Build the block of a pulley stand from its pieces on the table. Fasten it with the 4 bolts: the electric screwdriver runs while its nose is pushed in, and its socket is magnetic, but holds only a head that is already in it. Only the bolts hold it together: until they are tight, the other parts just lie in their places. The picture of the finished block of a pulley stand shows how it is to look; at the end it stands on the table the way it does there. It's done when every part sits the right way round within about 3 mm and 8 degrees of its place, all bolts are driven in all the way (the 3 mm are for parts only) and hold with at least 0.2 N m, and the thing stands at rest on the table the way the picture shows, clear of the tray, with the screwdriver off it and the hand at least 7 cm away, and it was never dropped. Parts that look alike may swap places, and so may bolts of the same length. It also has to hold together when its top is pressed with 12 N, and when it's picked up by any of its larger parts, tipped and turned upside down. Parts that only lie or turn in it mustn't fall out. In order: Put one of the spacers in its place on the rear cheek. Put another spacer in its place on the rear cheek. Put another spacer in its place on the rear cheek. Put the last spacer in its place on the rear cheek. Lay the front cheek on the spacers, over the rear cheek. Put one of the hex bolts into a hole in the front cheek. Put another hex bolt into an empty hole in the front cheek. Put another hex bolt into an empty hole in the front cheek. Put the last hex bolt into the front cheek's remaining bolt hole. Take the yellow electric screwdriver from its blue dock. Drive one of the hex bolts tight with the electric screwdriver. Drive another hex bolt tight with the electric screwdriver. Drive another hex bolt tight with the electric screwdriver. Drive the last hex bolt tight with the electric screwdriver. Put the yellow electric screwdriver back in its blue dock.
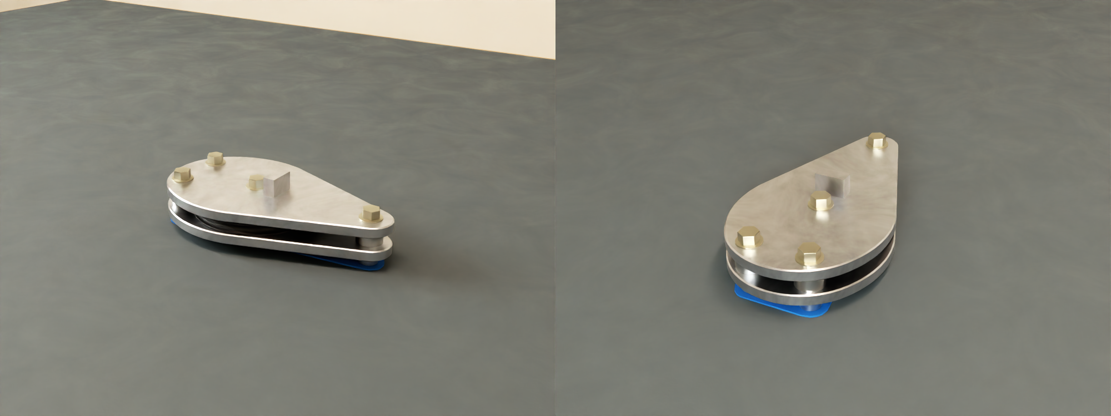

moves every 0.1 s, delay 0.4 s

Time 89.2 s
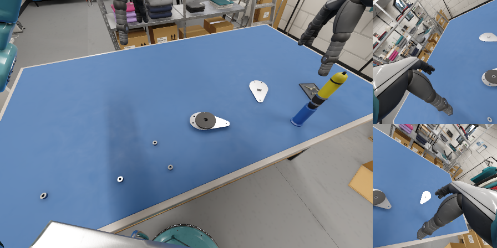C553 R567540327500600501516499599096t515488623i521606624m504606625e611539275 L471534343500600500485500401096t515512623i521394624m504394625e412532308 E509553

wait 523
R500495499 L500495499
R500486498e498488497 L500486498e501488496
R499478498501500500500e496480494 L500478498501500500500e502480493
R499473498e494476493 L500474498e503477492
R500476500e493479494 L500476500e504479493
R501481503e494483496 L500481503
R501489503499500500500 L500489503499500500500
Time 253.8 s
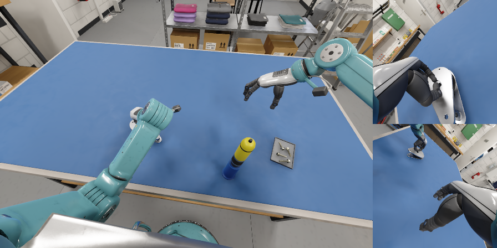C553 R567597349500600501413500549080t516501626i521595626m504597625e610555272 L458621338491599507577511438000t518464606i519445608m507455562e441607266 E509553

R448503495 L480495500
R444502495 L468501500501500500500
R443502495 L455506499
R443503494e477502516 L449508498
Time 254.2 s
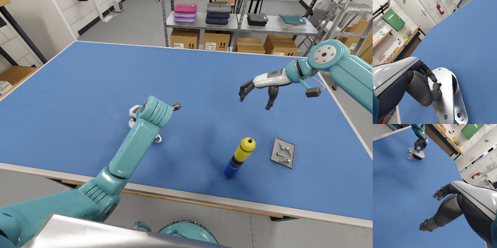C553 R561597348500600501413500549080t516501626i521595626m504597625e609556273 L457618338491599507577511438000t518464606i519445608m507455562e441606268 E509553

R444504494 L446509497
R444504495 L448508497
R447503495 L458507497e472497484
R452501495 L470507498
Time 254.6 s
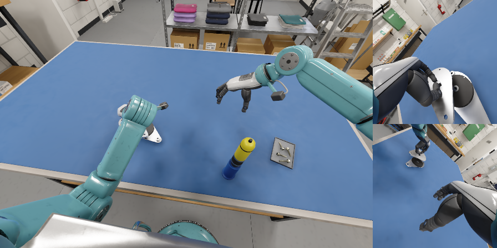C553 R539599346500600500413500549080t516501626i521595626m504597625e601558278 L445618338491599508577512438000t518464606i519445608m507455562e434608264 E509553

R465501497 L483508499
R479501499 L492510499
R491501500 L498511500
L500511500
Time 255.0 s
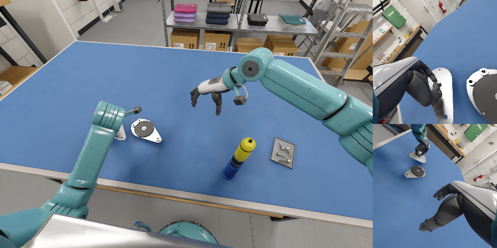C553 R515600344500600500413500549080t516501626i521595626m504597625e589559285 L424622337491599508577512437000t518464606i519445608m507455562e421607257 E509553

L501511500
L501511500i502508495
L500511500
L500509500
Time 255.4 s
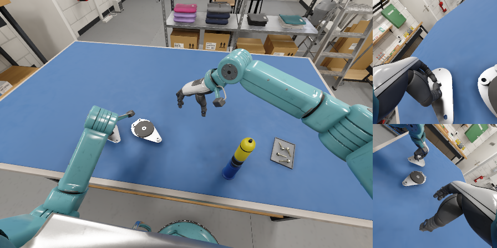C553 R505601344500600501413500549080t516501626i521595626m504597625e582559288 L420626337491599508577512438000t518464606i519445608m507455562e418607253 E509553

L500506500
hold
hold
hold
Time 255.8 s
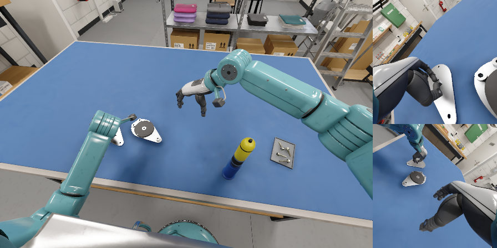C553 R505601344500600501413499549080t516501626i521595626m504597625e582559288 L420631337491599508577512438000t518463606i520446608m507455562e419608252 E509553

hold
L500506500t501494497i500505497
Lt500498499i500502499
Lt500501500i500499500
R499500500 Lt500502501
Lt500502501i500498501
Lt500503501i500497501
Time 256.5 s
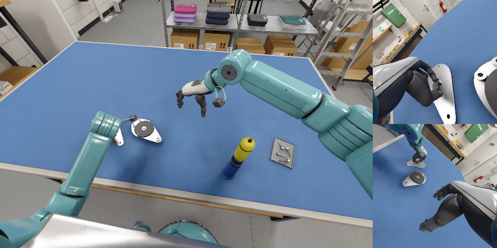C553 R505601344500600501413499549080t516501626i521595626m504597625e582559288 L420631338491599509577512438000t518464605i521446607m507455562e419608252 E509553

Lt500506500i500491500m500501502
Lt500506501i498491500m500501506
Lt500503500
Li498498500m500500506
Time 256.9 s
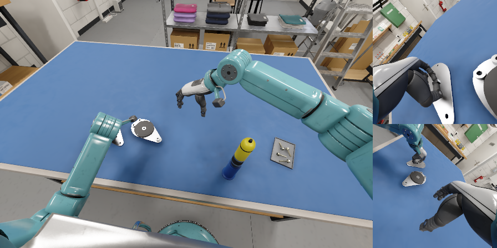C553 R505601343500600501413499549080t516501626i521595626m504597625e582559288 L420632337491599508577512438001t518466606i521444608m507455562e419608251 E509553

L500499500m500500506
L500497500i499500500
L500494501m499500503
L500488500
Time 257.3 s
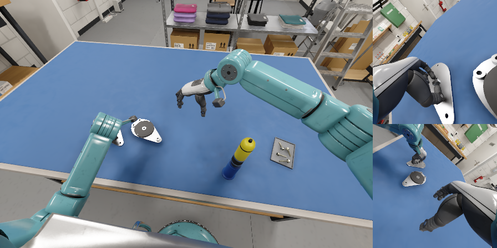C553 R505601343500600501413499549080t516501626i521595626m504597625e582559288 L420633337491599508577512438011t518472607i519435608m507456568e419608251 E509553

L499484500m500500501
L499485500
L499488500
hold
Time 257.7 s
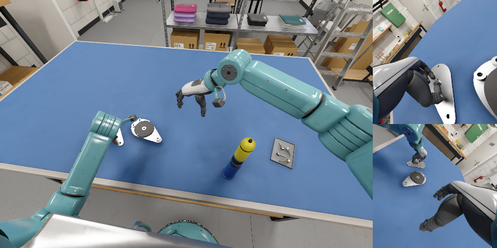C553 R505601343500600501413499549080t516501626i521595626m504597625e582559288 L420631337491599508577512438011t518471606i518435608m506456573e419608252 E509553

L500498500
hold
hold
hold
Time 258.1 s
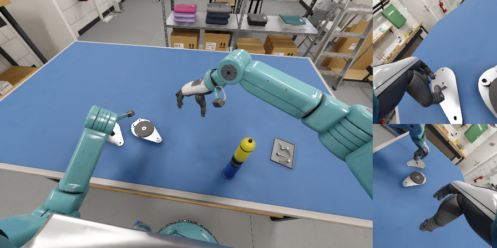C553 R505601343500600501413499549080t516501626i521595626m504597625e582559288 L419625337491599508577512438011t518471606i518435608m506457574e419607254 E509553

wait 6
L500499500
L500495500e496499503
L500490500
L500486500
L500487500
L500496500
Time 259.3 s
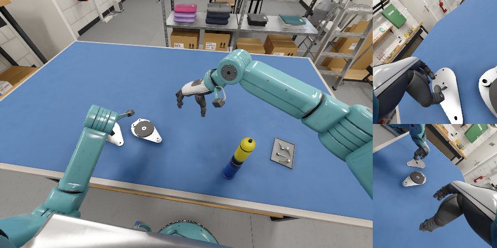C553 R505601343500600501413499549080t516501626i521595626m504597625e582559288 L419625337491599508577512438011t518471606i518435608m506457574e419607254 E509553

L501504500
L501505500
hold
hold
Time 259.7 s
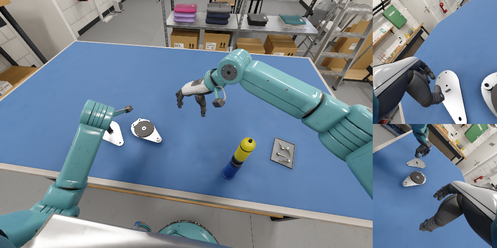C553 R505601343500600501413499549080t516501626i521595626m504597625e582559288 L420619337491599508577512438011t518471606i518435608m506457574e418607256 E509553

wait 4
L500501500
L500507500500502500500
L501513500500504500500
L501519500500505500500i500501500
L501523500500506500500
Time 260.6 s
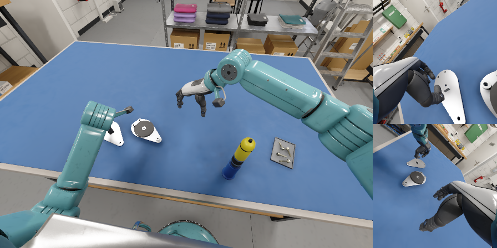C553 R505601343500600501413499549080t516501626i521595626m504597625e582559288 L420621337491599508577512438011t518471606i518435608m506457574e418607256 E509553

L500519500
L500514500500502500500
L501510500
L501509500
